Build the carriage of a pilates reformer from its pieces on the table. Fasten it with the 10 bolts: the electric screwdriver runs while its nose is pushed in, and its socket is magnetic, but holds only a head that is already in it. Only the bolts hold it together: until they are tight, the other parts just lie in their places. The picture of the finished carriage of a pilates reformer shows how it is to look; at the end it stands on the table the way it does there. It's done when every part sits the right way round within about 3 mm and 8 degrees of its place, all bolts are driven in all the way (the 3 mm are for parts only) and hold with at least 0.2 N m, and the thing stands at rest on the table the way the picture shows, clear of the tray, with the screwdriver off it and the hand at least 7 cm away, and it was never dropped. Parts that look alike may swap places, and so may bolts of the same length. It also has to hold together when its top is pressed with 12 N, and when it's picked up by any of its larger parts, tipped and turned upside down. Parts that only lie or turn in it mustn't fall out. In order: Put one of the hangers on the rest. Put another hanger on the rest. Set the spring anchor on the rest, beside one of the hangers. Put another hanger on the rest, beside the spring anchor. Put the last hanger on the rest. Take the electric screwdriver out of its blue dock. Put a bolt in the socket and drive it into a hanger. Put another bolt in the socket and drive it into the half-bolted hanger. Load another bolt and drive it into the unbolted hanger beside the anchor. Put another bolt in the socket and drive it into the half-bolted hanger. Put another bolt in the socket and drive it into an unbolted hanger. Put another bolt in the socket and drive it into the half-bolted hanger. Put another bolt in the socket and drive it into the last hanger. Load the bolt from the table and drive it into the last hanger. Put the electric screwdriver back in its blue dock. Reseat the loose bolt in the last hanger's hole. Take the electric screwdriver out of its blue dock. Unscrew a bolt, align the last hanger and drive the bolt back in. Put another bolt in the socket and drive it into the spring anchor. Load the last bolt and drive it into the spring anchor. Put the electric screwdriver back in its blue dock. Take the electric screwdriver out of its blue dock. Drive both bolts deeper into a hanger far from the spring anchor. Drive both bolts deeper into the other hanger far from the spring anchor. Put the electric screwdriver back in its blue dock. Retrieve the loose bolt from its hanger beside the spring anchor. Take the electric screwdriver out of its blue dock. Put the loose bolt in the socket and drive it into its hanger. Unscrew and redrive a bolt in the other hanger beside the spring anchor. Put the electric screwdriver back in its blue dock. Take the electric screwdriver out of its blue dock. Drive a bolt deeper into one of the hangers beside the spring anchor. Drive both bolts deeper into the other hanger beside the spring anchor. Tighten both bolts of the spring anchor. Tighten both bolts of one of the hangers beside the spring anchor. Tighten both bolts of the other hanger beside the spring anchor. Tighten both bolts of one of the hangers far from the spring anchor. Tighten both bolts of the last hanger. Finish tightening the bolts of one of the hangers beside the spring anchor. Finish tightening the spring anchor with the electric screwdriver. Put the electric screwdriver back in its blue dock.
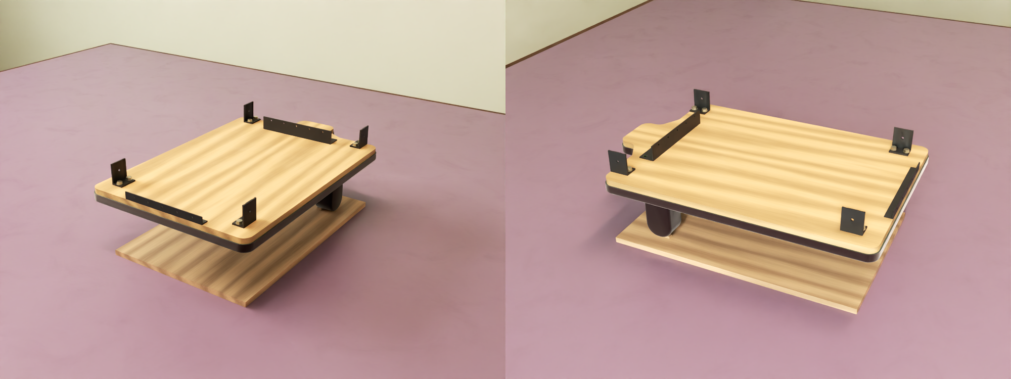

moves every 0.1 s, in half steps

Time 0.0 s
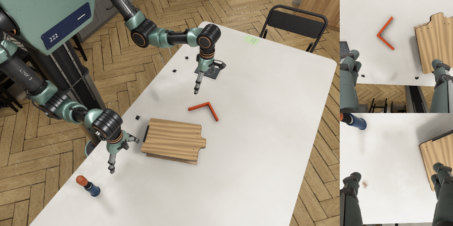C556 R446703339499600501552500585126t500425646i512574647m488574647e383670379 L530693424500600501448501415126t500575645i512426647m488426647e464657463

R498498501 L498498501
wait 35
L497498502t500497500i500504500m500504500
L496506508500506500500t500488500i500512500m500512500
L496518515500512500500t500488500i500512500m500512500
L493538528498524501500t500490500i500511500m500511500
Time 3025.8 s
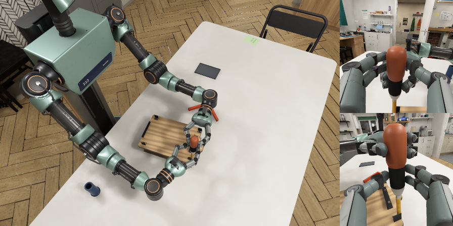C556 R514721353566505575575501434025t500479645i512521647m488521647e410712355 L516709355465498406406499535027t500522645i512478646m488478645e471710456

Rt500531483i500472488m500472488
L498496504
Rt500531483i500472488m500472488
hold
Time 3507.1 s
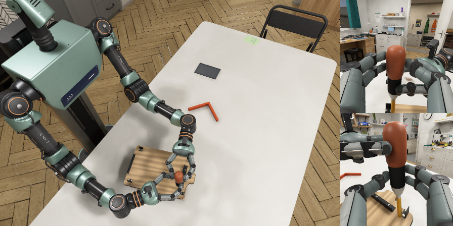C556 R498722318593501538538498408022t500482644i512521646m488521646e377727339 L499710319481497402402500519028t500521644i512477646m488477646e449712428

L498492501
R498492501
L498494504
hold
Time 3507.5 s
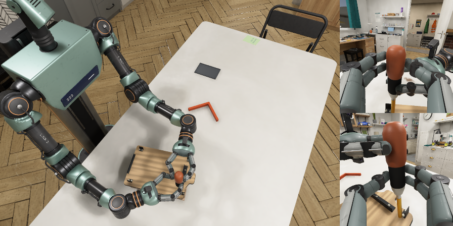C556 R498722317593501538538498407022t500482644i512521646m488521646e377727339 L499709319481497402402500519028t500521644i512477646m488477646e449712428

hold
hold
hold
hold
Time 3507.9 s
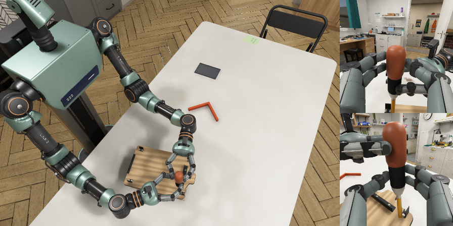C556 R498722317593501538538498408022t500482644i512521646m488521646e377727339 L499709319481497402402500519028t500521644i512477646m488477646e449712428

hold
R500498503 L498500504
R500502503 L498502504
R498504501 L500506503
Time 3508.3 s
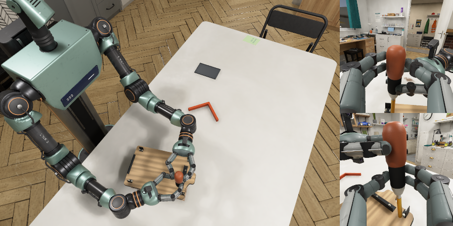C556 R498722317593501538538498408022t500482644i512521646m488521646e377727339 L499709319481496402402500519028t500521644i512477646m488477646e449712428

R498508501 L500508503
L500508503
hold
R498500501 L500500503
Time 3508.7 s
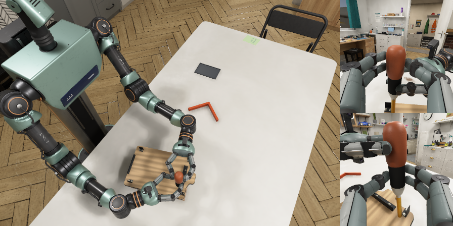C556 R498723317592501538538498408022t500482644i512521646m488521646e378727339 L500710319481496402402500519028t500521644i512477646m488477646e449712428

R498494501 L500494503
R498492501 L500492503
R498490501 L500492503
L500492503
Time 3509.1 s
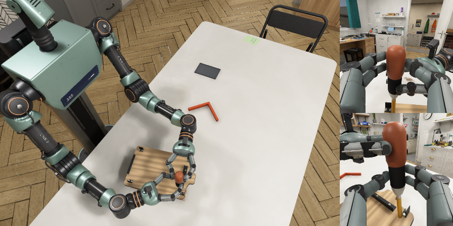C556 R498722317593501538538498407022t500482644i512521646m488521646e377727339 L500710319481497402402499519028t500521644i512477646m488477646e449712428

hold
hold
hold
hold
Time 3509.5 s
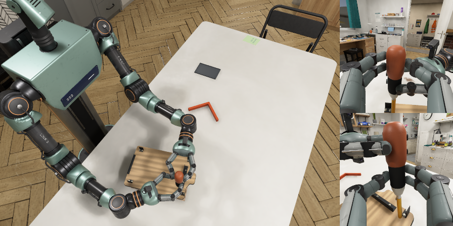C556 R498722317593501538538498408022t500482644i512521646m488521646e377727339 L500709319481497402402500519028t500521644i512477646m488477646e449712428

Rt500525488i500477490m500476490
Rt500511496i500490497m500490497 L498496504
Rt500499500i500501500m500501500 L498494504
R497494502t500498500i500502500m500502500
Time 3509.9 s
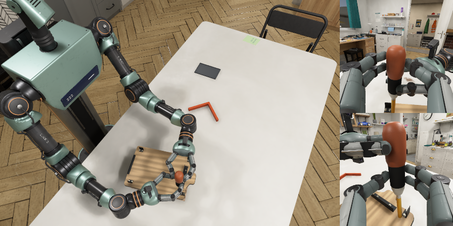C556 R498722317593501538538498408026t500480645i512522646m488523646e377727339 L500709320481497402402500519028t500521644i512477646m488477646e449712428

Rt500498500i500503500m500503500
Rt500497500i500503500m500503500
R500498503t500491500i500507500m500507500
Ri500505500m500505500
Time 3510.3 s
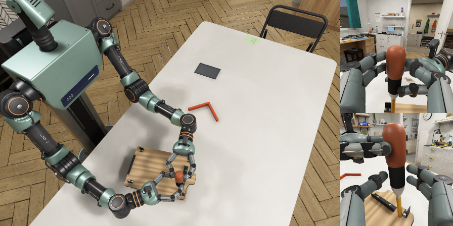C556 R498721317593501538538498407037t500474645i512527646m488528646e377727339 L500709320481497402402500519028t500521644i512477646m488477646e449712428

Ri500504500
hold
hold
hold
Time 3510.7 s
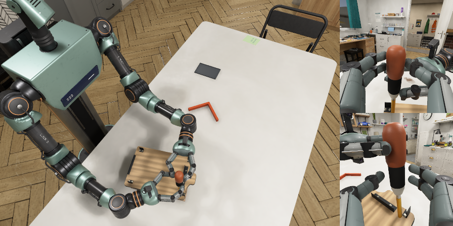C556 R498721317593501538538498407043t500470645i512530646m488529646e377727339 L500709320481497402402500519028t500521644i512477646m488477646e449712428

L497494502
R497496502
R497494502
R498494501 L497494502
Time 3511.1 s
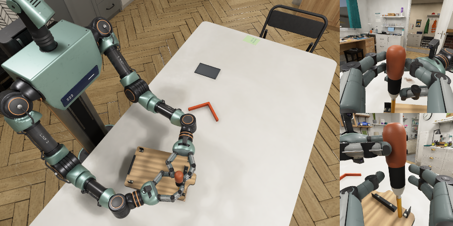C556 R498721317593501538538498407043t500470645i512530646m488529646e377727339 L500709320481497402402500519028t500521644i512477646m488477646e449712428

R500494503
R500494503 L497492502
R500492503
L498492504
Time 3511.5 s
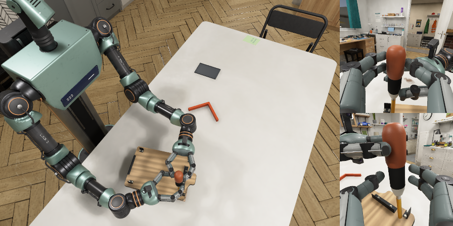C556 R498720317593501538538498407043t500470645i512530646m488529646e377727339 L499708319481497402402500519028t500521644i512477646m488477646e449712428

R497492502 L498492504
R497492502 L500490503
R497492502 L498490504
R500492503 L498490504
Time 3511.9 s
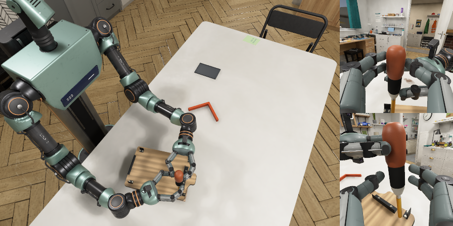C556 R498719317593501538538498407043t500470645i512530646m488529646e377727339 L500707320481497402402500519028t500521644i512477646m488477646e449712428

R500490503 L498490504
hold
hold
hold
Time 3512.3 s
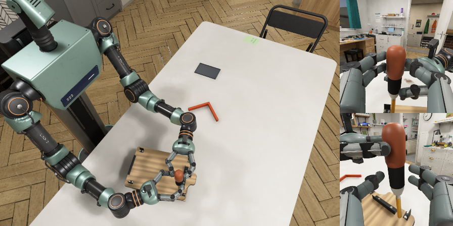C556 R498719317593501538538498407043t500470645i512530646m488529646e377727339 L500706320481497402402500519028t500521644i512477646m488477646e449712428

hold
hold
hold
hold
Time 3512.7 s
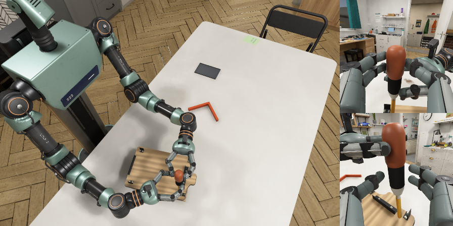C556 R498719317593501538538498407043t500470645i512530646m488529646e377727339 L500706320481497402402500519028t500521644i512477646m488477646e449712428

hold
hold
hold
Li500527489
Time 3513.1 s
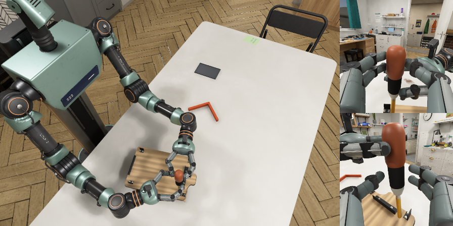C556 R498719317593501538538498407043t500470645i512530646m488529646e377727339 L500706320481497402402500519028t500521644i512477646m488477646e449712428

hold
hold
hold
hold
